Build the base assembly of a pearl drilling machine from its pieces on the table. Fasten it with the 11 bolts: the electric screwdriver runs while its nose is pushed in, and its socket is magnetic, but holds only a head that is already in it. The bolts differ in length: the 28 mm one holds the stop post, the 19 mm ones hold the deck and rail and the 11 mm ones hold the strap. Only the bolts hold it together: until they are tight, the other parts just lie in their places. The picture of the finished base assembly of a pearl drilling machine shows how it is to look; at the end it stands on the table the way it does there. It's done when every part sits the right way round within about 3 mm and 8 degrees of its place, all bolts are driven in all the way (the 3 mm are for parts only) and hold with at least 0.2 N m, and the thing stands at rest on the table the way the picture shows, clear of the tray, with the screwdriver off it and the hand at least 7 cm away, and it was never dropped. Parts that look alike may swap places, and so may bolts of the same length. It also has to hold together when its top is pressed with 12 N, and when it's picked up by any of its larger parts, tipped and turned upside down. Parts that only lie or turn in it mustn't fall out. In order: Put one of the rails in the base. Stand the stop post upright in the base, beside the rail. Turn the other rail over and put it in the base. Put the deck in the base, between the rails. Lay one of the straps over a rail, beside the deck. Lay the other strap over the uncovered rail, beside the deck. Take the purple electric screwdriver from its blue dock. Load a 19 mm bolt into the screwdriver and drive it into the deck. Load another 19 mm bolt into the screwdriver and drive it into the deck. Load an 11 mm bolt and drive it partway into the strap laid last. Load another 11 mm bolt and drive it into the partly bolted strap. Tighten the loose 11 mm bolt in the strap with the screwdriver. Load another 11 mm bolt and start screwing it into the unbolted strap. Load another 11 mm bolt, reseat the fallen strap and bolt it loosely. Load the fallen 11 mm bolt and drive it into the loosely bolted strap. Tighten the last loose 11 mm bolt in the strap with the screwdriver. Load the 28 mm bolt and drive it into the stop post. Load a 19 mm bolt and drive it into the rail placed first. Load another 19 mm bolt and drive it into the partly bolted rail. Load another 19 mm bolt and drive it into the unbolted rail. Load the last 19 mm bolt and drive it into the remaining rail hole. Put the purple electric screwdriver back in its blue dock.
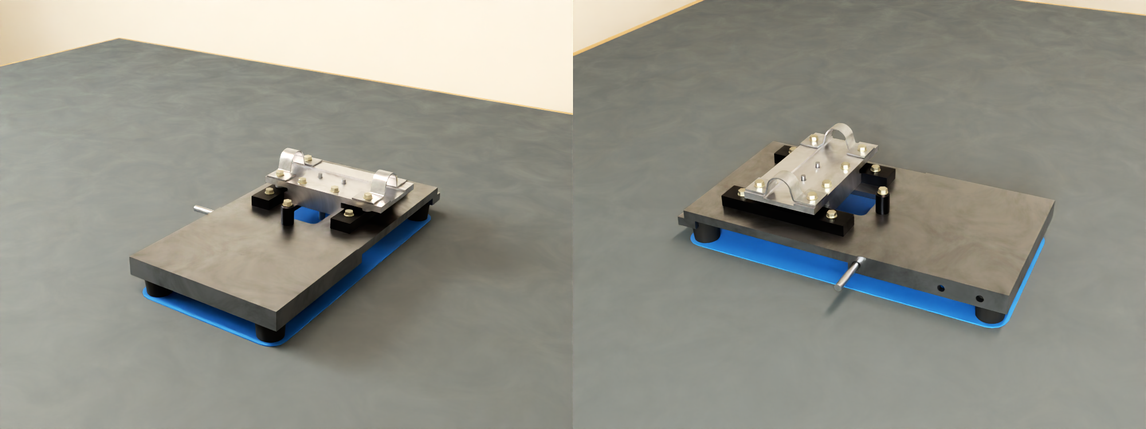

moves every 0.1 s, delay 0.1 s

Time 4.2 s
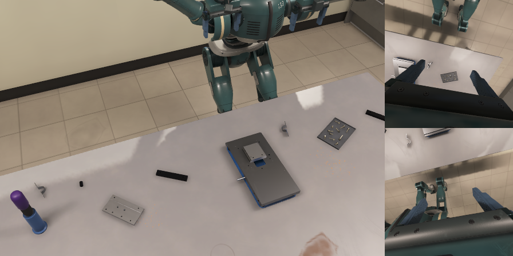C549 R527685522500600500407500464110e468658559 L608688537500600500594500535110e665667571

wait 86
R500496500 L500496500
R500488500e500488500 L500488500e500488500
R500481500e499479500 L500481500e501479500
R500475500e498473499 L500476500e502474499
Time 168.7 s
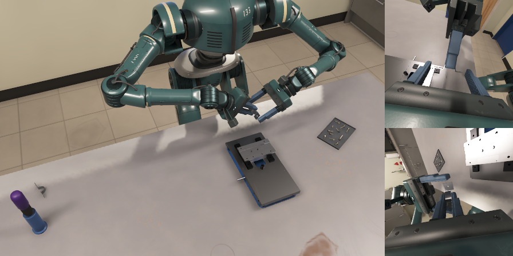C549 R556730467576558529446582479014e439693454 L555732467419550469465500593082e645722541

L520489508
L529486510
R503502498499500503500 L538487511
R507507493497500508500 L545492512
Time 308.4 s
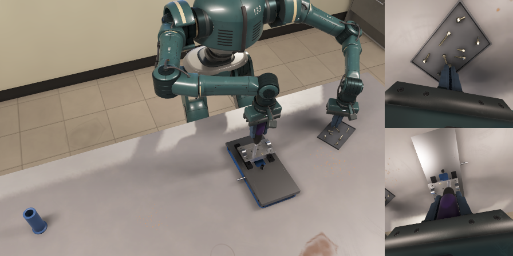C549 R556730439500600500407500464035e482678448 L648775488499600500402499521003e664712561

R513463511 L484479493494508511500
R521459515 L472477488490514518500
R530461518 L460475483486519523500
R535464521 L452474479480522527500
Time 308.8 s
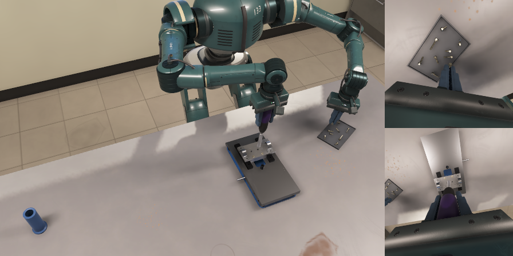C549 R561717443500600501407501464035e487672448 L641766485483598493407487533003e665709563

R537468523 L448475478476522528500
R535474522 L447477477472521528500
R532481520 L448478476470520528500
R527491518 L449479476468517526500
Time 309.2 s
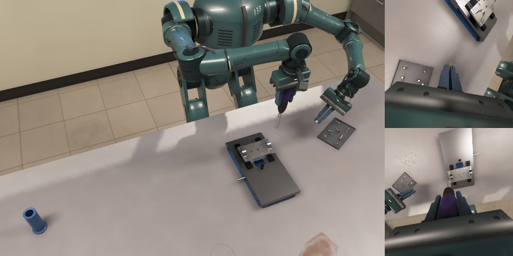C549 R577703452500600501407500464035e504664452 L619755476442577474432472568003e663713564

R521501514 L451481478468514524500
R512507508 L455484481472510520500
R505508503 L460488484477506515500
R501505501 L467492487484504510500
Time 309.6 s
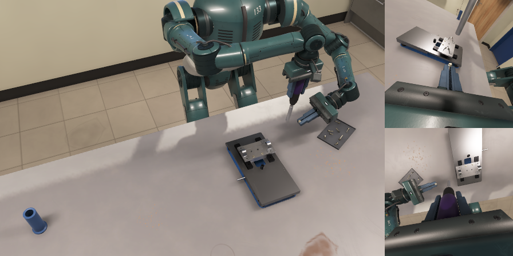C549 R586703459500600501407500464035e513663455 L598747466414536464457488590003e654728561

L474495489490502507500
R500500500 L481498491495501503500
L486499494
L492499497
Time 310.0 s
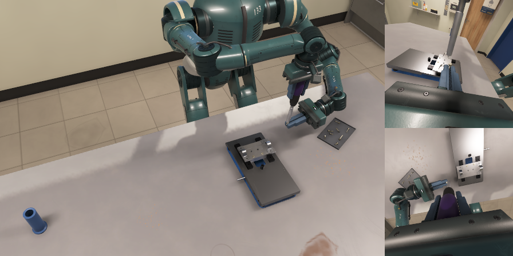C549 R586704459500600501407500464035e513664455 L587744461410520462461499592003e646736556

L497500500
hold
hold
hold
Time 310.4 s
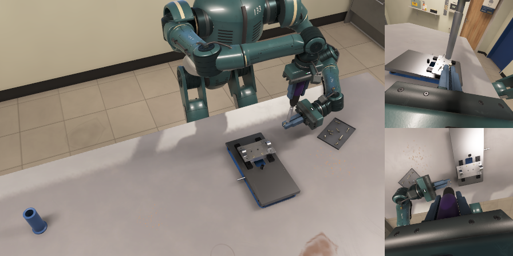C549 R586704459500600501407500464035e513664455 L585744460410520462461500592003e646736555

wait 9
R499501502
R497504505
R496506505
R497505503
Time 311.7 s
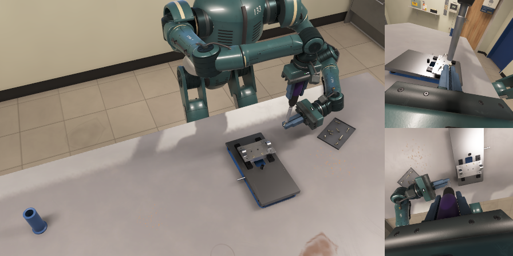C549 R586706460500600501407500464035e512664454 L585744460410520462461500592003e646736555

R499504502
R500504501
R500504500
R500504500
